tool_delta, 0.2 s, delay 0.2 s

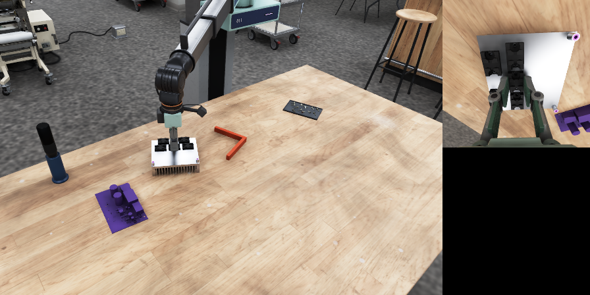R -128 664 876, 0 100 -2, 16 -2 -99, 24. Base. Camera 723, 3 61 79, 100 -4 0

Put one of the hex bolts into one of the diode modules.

R499501499500500500515
